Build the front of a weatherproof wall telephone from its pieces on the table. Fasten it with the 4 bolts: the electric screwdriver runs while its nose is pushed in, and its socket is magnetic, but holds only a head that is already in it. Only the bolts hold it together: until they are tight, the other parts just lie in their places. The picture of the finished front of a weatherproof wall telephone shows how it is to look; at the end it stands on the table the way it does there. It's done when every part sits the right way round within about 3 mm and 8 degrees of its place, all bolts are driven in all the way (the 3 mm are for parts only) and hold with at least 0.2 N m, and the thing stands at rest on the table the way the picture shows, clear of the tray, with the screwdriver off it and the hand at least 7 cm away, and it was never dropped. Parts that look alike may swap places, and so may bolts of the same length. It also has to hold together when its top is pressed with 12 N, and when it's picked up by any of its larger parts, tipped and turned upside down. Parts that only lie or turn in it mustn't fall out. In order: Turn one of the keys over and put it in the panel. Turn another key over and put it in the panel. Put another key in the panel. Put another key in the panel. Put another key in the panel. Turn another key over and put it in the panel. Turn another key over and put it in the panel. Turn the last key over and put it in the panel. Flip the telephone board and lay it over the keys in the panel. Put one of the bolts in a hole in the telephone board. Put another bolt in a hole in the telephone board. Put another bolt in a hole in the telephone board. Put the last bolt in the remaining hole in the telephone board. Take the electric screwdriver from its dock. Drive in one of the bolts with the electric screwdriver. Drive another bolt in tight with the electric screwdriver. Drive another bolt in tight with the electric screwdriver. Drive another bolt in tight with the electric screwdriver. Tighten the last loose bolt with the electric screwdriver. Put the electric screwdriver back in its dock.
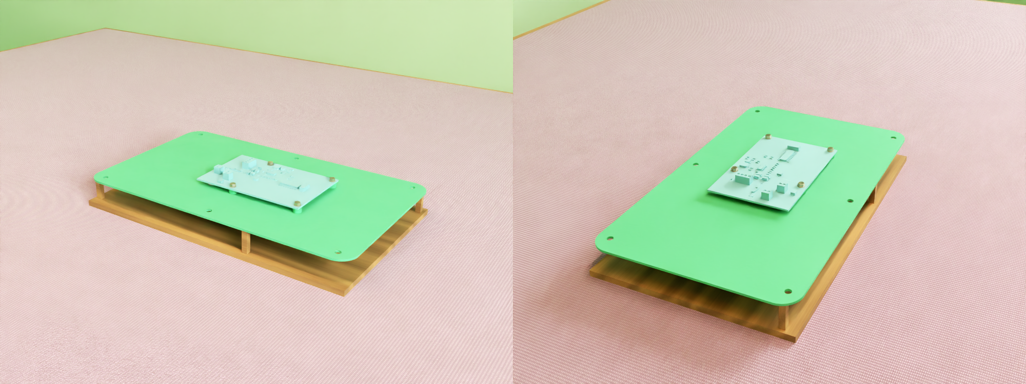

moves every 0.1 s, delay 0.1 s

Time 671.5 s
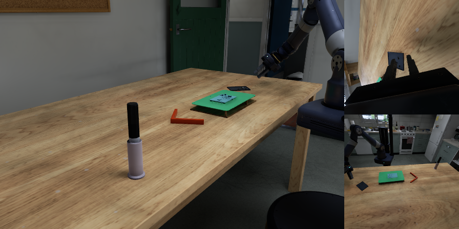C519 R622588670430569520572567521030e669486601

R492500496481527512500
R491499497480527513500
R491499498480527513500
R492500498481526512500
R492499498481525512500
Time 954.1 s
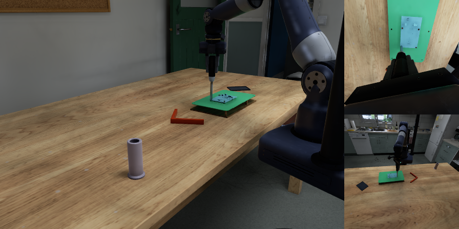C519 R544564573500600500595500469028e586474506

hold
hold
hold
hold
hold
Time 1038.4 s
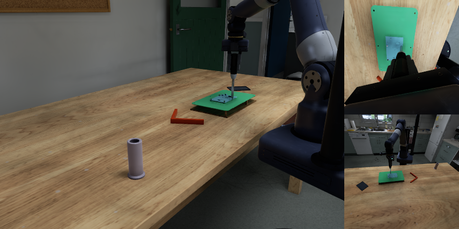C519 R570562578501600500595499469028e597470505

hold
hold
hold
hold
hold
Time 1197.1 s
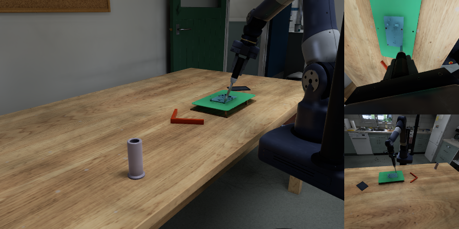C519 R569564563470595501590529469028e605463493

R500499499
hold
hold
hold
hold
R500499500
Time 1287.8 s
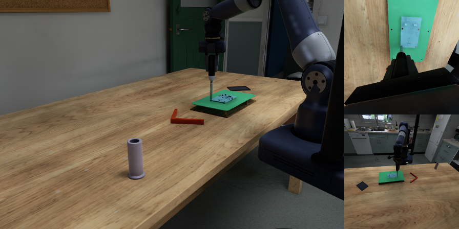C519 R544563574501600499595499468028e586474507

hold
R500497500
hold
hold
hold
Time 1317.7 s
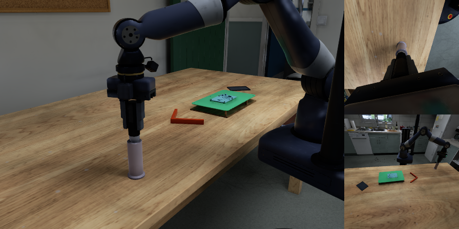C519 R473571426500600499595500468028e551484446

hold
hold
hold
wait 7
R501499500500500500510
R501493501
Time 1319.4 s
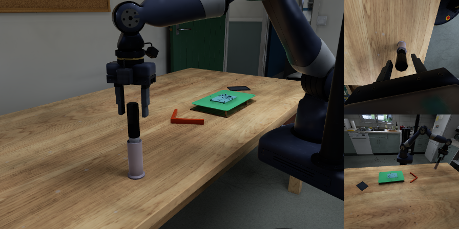C519 R474557426500600500595500468054e555481447

R501469500
R501480500
R500490500
R501497501
R501500501
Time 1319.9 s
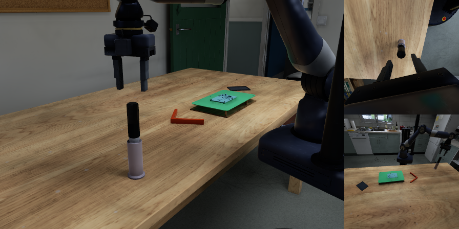C519 R474545426500600500595500468054e556480447

hold
hold
hold
hold
hold
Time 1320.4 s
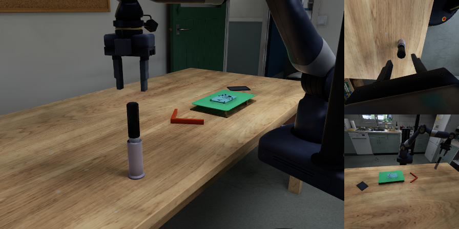C519 R474545426500600500595500468054e556480447

hold
hold
hold
hold
hold
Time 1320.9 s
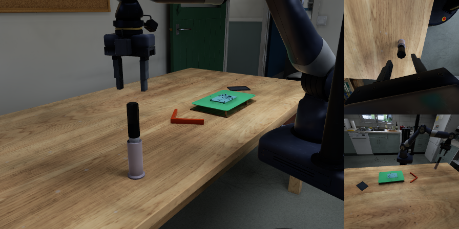C519 R474545426500600500595500468054e556480447

done
